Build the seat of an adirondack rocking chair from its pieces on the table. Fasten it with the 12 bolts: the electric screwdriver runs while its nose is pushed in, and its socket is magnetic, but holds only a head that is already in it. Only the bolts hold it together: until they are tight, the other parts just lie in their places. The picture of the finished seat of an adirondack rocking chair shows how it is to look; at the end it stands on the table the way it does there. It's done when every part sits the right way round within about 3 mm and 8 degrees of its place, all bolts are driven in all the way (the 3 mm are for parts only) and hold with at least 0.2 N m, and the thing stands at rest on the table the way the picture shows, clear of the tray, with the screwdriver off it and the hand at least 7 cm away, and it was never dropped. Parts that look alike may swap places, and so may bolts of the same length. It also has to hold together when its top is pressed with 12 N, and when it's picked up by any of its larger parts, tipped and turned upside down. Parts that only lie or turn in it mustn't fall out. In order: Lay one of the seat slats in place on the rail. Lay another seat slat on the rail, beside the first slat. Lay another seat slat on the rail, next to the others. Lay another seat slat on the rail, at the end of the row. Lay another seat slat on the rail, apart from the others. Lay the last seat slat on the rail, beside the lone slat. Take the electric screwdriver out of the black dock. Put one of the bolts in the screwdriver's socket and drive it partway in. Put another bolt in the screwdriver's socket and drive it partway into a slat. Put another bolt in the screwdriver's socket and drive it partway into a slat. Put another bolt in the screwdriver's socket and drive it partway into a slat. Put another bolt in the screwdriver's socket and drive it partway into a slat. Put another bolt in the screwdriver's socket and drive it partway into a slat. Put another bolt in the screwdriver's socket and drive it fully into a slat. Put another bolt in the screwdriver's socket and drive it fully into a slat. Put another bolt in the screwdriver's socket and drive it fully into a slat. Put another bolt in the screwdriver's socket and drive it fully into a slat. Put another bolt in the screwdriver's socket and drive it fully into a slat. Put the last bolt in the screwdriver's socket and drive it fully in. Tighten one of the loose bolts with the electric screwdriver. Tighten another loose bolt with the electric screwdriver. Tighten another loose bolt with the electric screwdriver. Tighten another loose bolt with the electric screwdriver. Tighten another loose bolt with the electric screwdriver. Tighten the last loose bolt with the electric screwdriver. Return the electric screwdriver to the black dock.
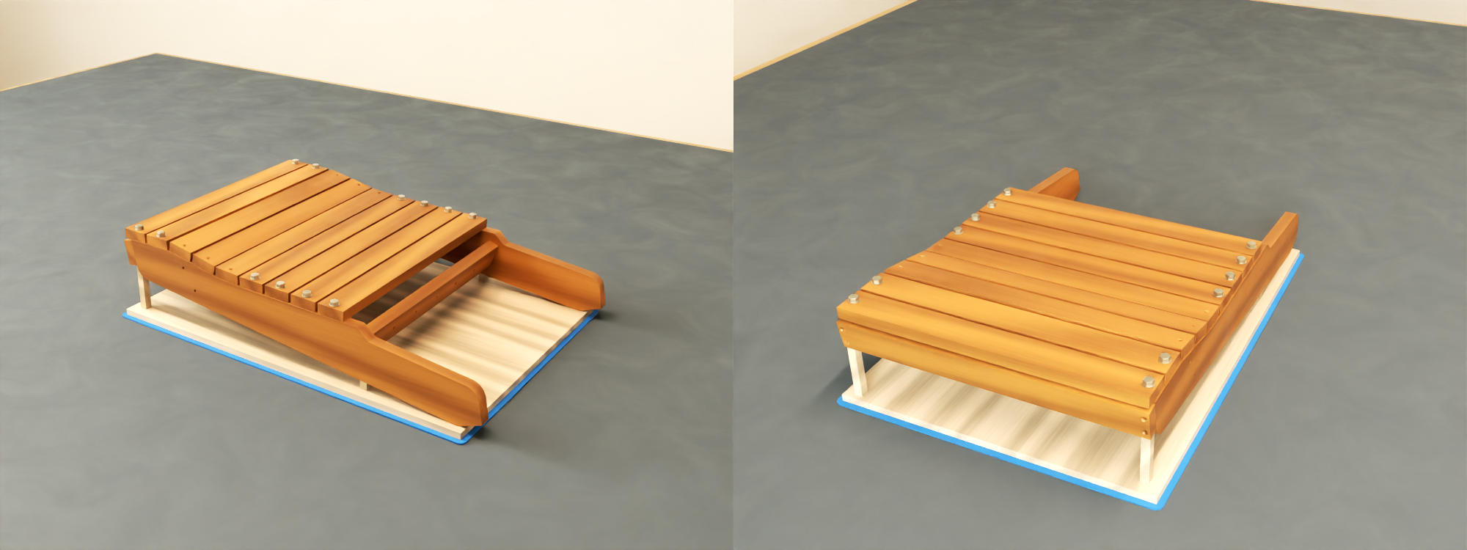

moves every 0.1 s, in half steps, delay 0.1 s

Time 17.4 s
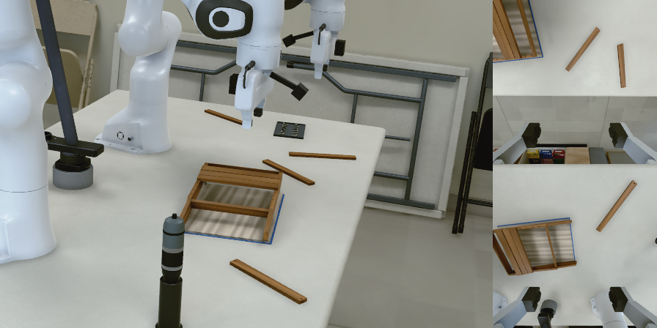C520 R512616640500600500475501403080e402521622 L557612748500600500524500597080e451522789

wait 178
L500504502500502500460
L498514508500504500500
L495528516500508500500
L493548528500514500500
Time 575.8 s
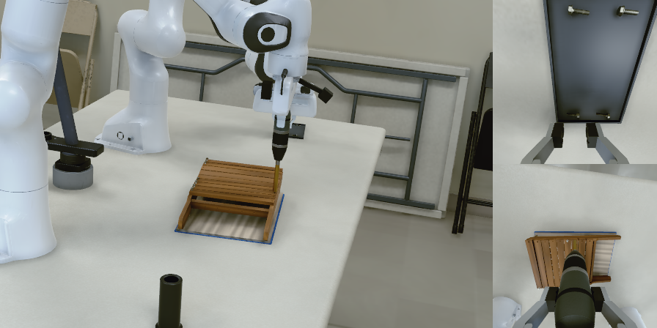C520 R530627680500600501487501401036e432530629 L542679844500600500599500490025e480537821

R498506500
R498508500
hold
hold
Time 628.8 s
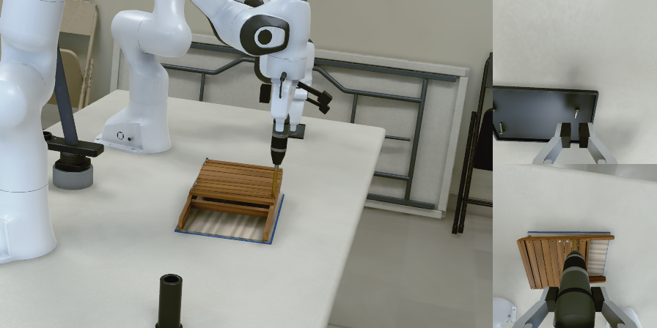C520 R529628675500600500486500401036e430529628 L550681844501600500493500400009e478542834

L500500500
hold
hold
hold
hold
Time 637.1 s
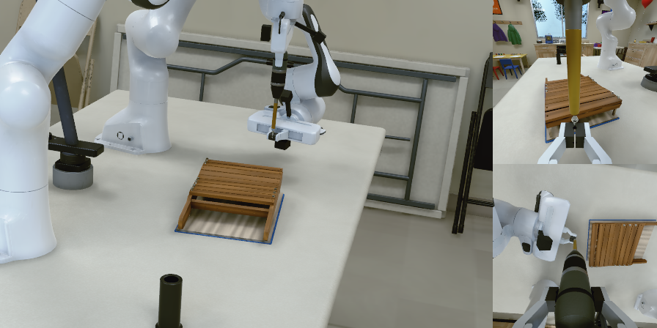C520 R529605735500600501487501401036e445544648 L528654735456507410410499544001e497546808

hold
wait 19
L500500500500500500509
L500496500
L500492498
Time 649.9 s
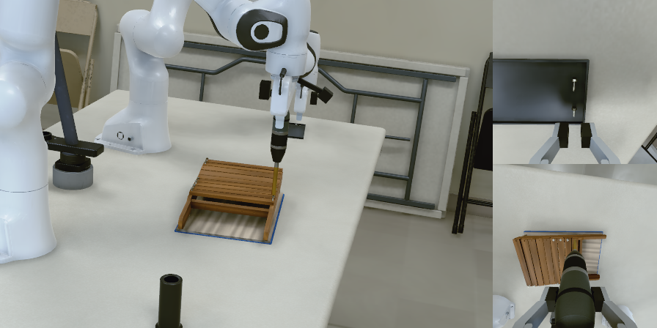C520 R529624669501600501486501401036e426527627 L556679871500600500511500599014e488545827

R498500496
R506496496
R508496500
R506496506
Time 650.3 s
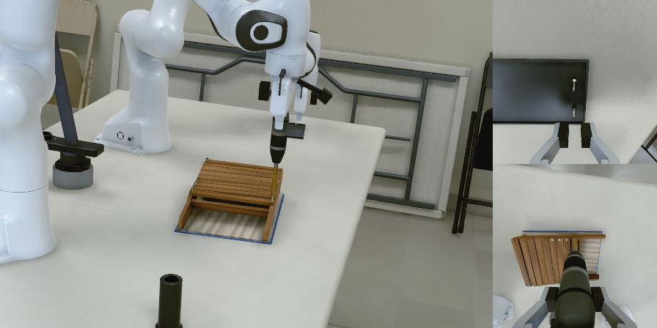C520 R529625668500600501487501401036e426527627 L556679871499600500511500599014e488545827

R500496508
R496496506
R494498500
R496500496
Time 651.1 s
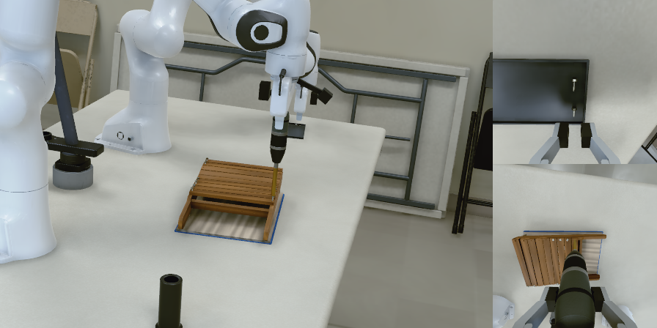C520 R529625669501600501486501401036e426527627 L556679871499600500511500599014e488545827

hold
hold
hold
hold
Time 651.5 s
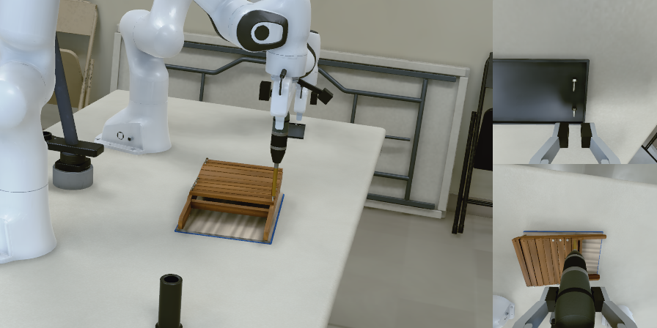C520 R529625669500600501486501401036e426527627 L556679871499600500511500599014e488545827

hold
R498500500
R498504500
R500504500
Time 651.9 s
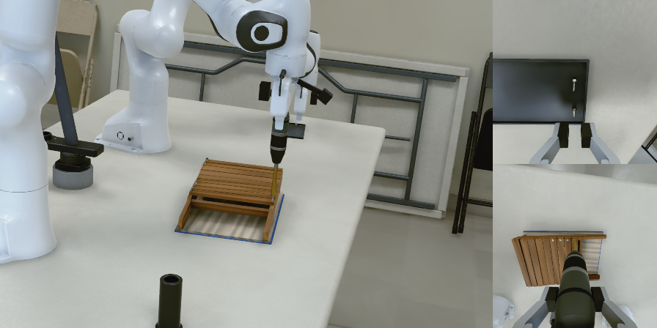C520 R528625669501600501486501401036e426527627 L556679871499600500511500599014e488545827

R500504500
R500504500
hold
hold
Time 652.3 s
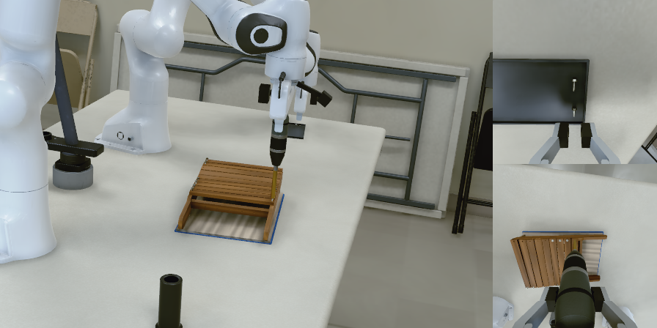C520 R528626669500600501486501401036e427527627 L556679871499600500511500599014e488545827

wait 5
R500500502
R500500504
R502500506
hold
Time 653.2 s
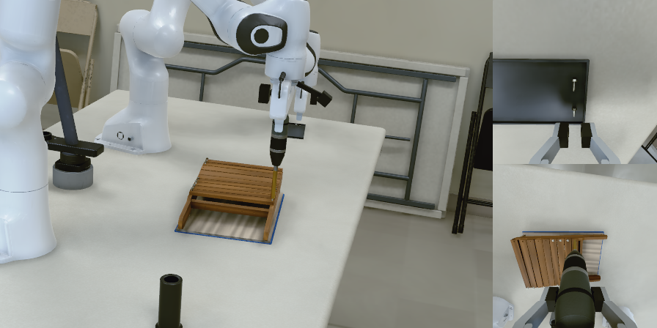C520 R528627669500600500486500401036e427527627 L556679871499600500511500599014e488545827

hold
R500498502
R500498500
R500498498
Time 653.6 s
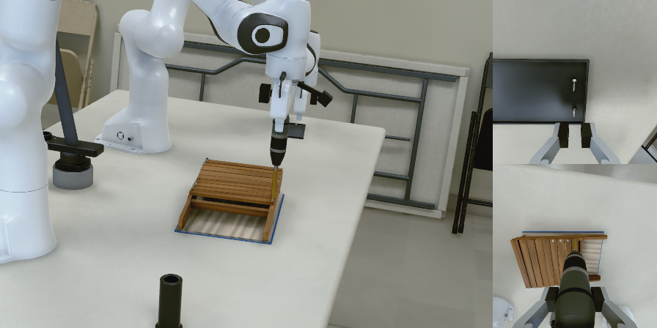C520 R529627669500600500486500401036e427527627 L556679871499600500511500599014e488545827

R500498496
hold
hold
hold
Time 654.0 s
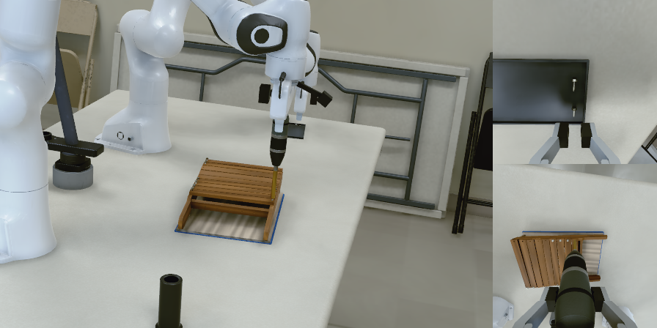C520 R529627669500600501487501401036e427527627 L556679871499600500511500599014e488545827

hold
hold
R500500500
R500502500
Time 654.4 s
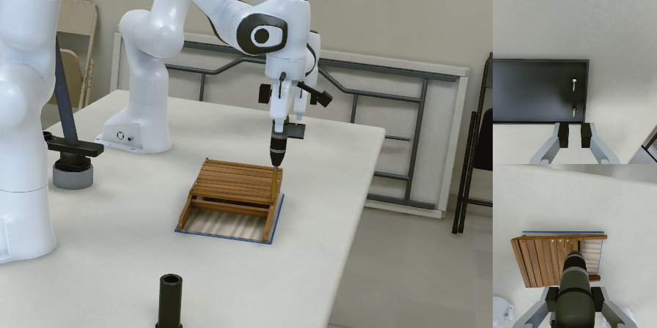C520 R529627669500600501486501401036e427527627 L556679871499600500511500599014e488545827

R500506500
R500508500
R498508500
R498508500
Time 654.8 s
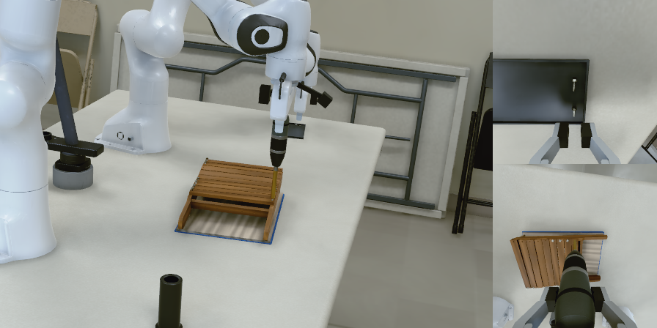C520 R529627669500600501486501401036e427527627 L556679871499600500511500599014e488545827

hold
hold
hold
hold
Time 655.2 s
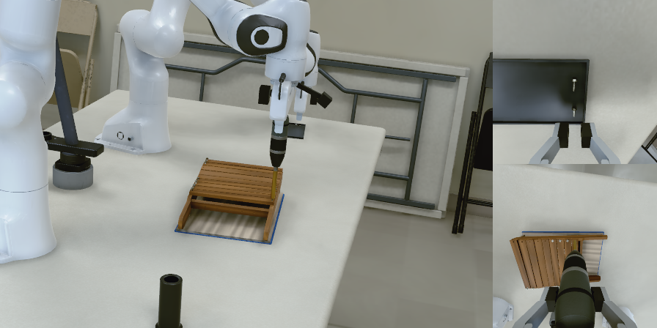C520 R529627669500600500486501401036e427527627 L556679871500600500511500599014e488545827

hold
hold
hold
hold
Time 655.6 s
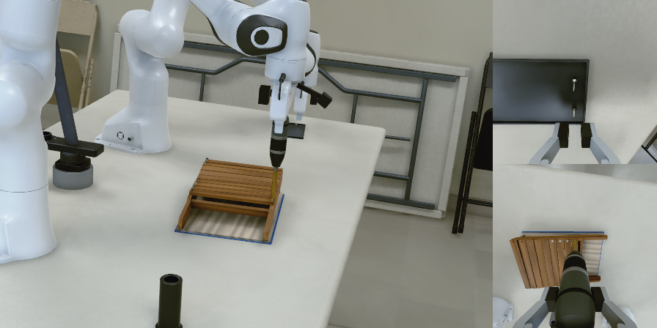C520 R529627669500600500486501401036e427527627 L556679871500600500511500599014e488545827

hold
hold
hold
hold
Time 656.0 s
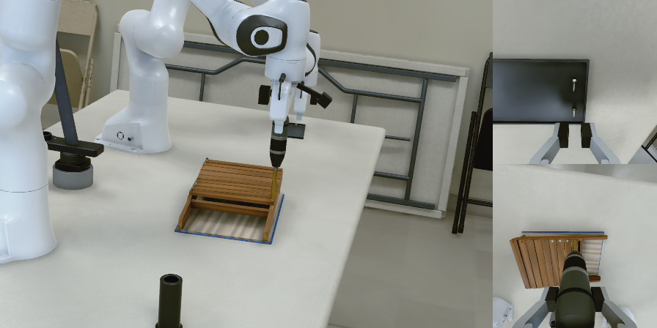C520 R529627669500600500486501401036e427527627 L556679871500600500511500599014e488545827

hold
hold
R500508500
hold
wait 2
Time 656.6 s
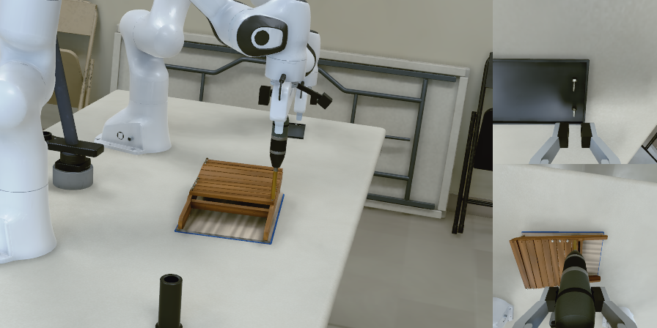C520 R529628669500600500486500401036e428528627 L556679871499600500511500599014e488545827

R498508500
hold
hold
hold
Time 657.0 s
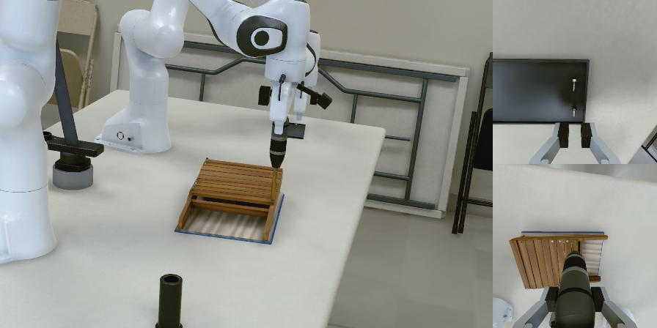C520 R529628669500600500486500401036e428528627 L556679871500600500511500599014e488545827

R500508500
hold
R500508500
hold
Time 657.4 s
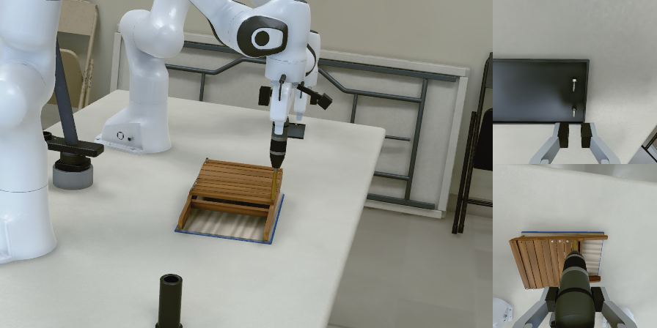C520 R529628669500600500486500401036e428528627 L556679871499600500511500599014e488545827

R498508500
hold
R498508500
hold
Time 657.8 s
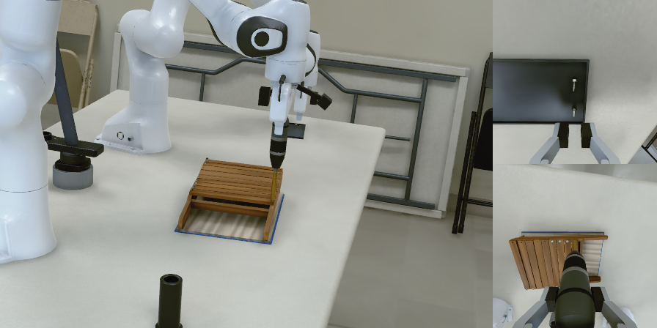C520 R529628669500600500486500401036e428528627 L556679871500600500511500599014e488545827

hold
hold
R500508500
hold
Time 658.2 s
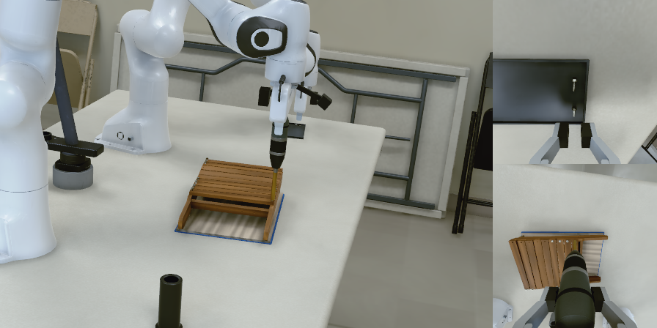C520 R529628669500600500486500401036e428528627 L556679871500600500511500599014e488545827

R498508500
R498508500
hold
R500508500
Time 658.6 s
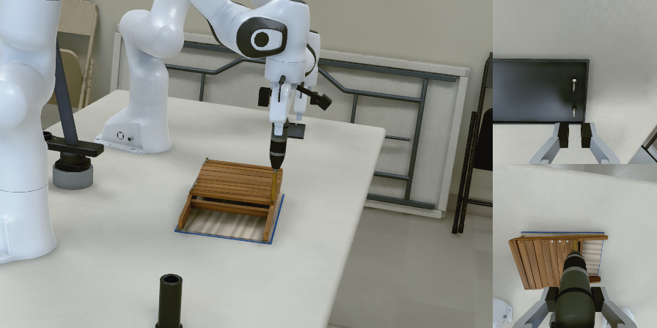C520 R529629669500600500486500401036e428528627 L556679871500600500511500599014e488545827

hold
hold
hold
hold
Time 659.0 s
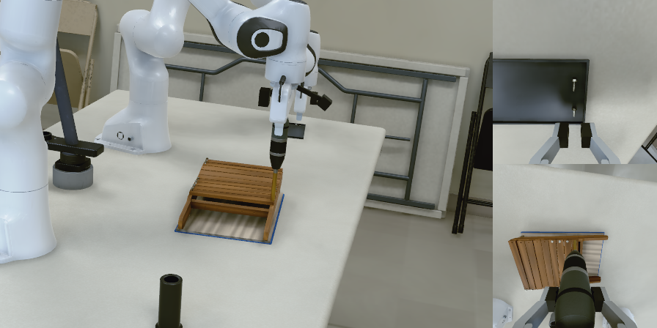C520 R529629669500600500486500401036e428528627 L556679871500600500511500599014e488545827

hold
hold
hold
R500504500
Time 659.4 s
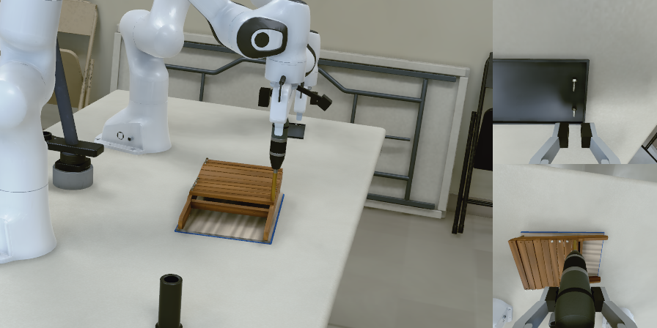C520 R529629669500600500487500401036e428528627 L556679871500600500511500599014e488545827

R500498500
R500496500
hold
hold
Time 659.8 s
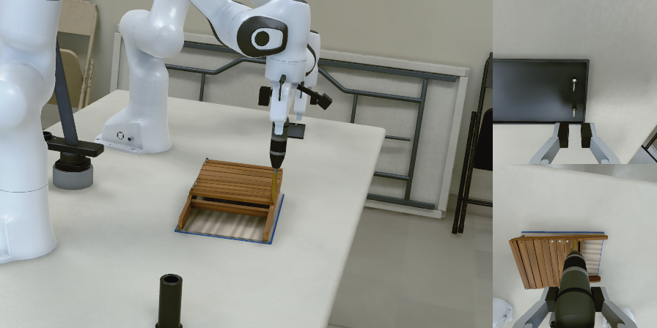C520 R529628669500600500486500401036e428528627 L556679871499600500511500599014e488545827

R500500500
hold
hold
hold
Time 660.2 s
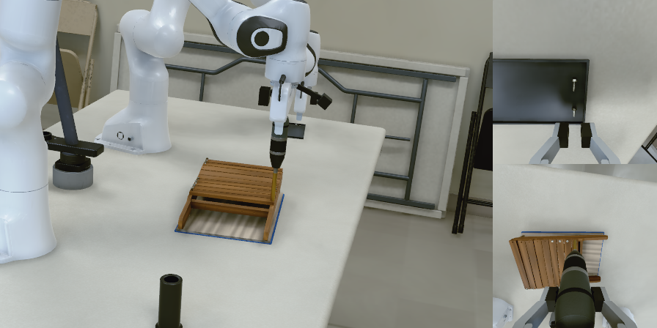C520 R529628669500600500486500401036e428528627 L556679871499600500511500599014e488545827

hold
hold
hold
hold
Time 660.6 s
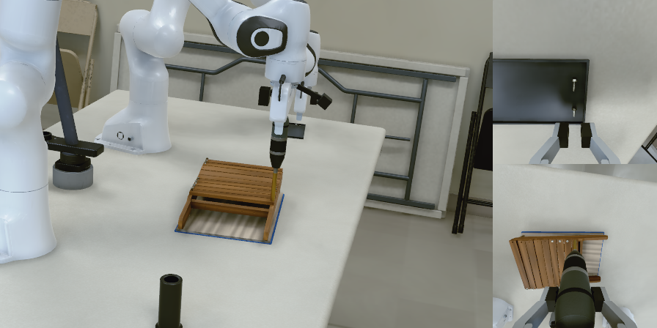C520 R529628669500600500486501401036e428528627 L556679871499600500511500599014e488545827

hold
hold
hold
hold
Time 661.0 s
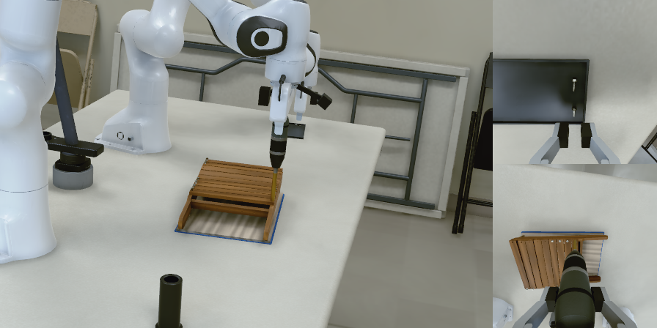C520 R529628669500600500486501401036e428528627 L556679871499600500511500599014e488545827

hold
hold
hold
hold
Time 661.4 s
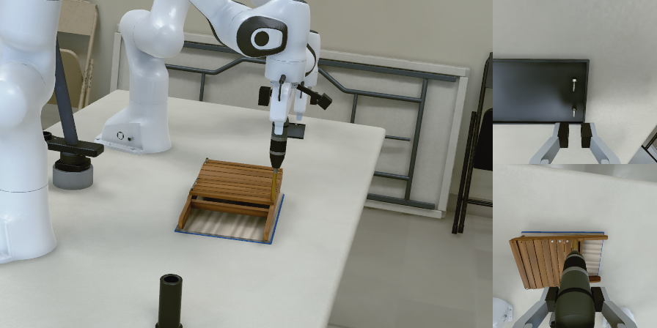C520 R529628669500600500486501401036e428528627 L556679871499600500511500599014e488545827

hold
hold
hold
hold
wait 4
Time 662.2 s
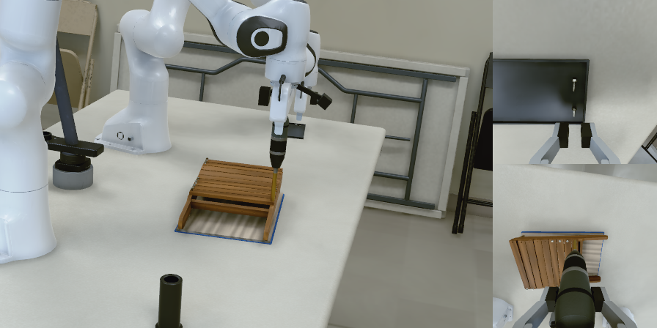C520 R529628669500600500486501401036e428528627 L556679871499600500511500599014e488545827

hold
hold
hold
hold
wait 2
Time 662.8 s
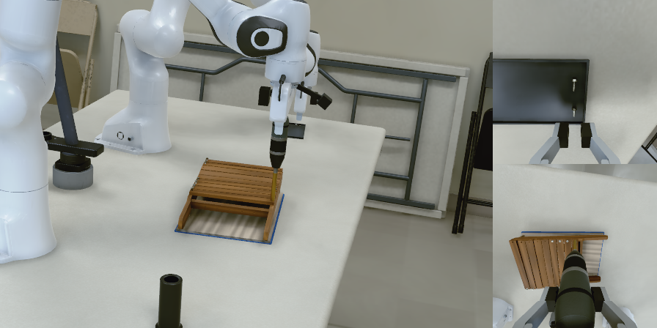C520 R529628669500600500486501401036e428528627 L556679871499600500511500599014e488545827

hold
hold
hold
hold
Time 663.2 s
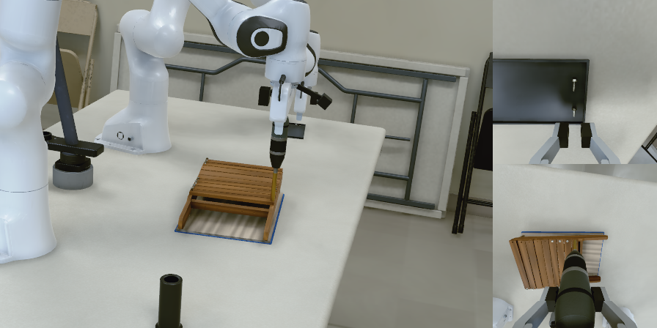C520 R529628669500600500486501401036e428528627 L556679871499600500511500599014e488545827

hold
hold
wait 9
L500500500500492500511
L500502498500474500500
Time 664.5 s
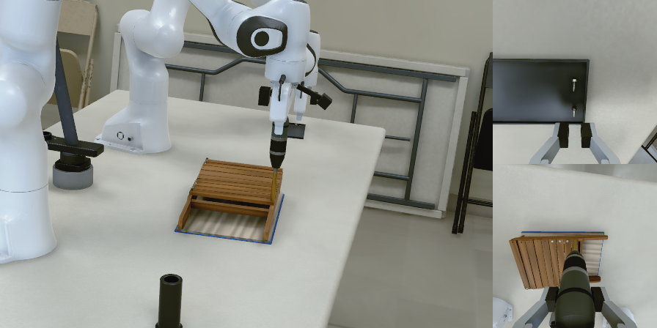C520 R529628669500600500486501401036e428528627 L556679871499600500511500599014e488545827

L498504498500458500500
L498504498500446500500
L498504500502440500500
L500504498502440500500
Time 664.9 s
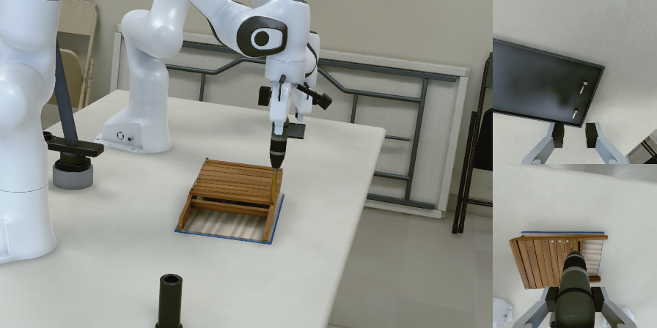C520 R529628669500600500486501401036e428528627 L556680870500600499481501598025e490546825

L500506498500440500500
L500506498500440500500
L498506498500440502500
L498504498500440502500
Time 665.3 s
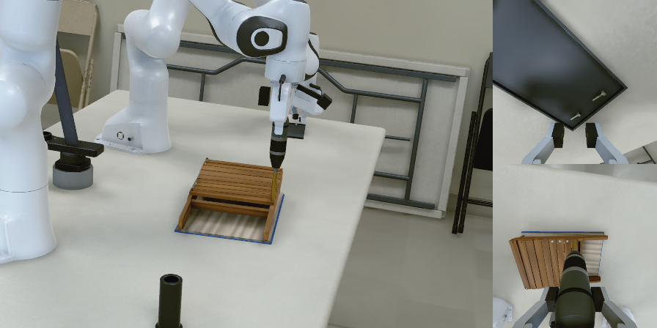C520 R529628669500600500486501401036e428528627 L556681870500600500439501579025e492546821

L498504498502438500500
L500504498502438500500
L500506498500442500500
L500506500500444500500
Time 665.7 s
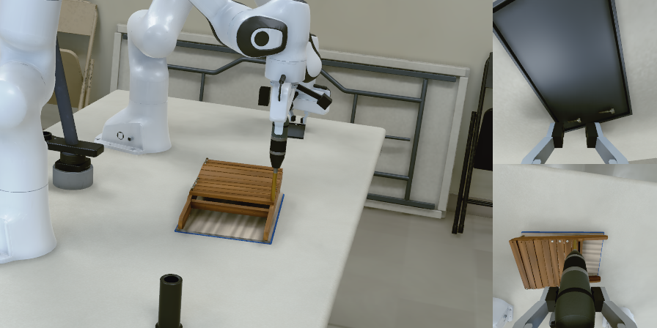C520 R529628669500600500486501401036e428528627 L555682870500600500409500542025e495547818

L498508500500454500500
L500512498500476502500
L498512500
L500508498500502500500
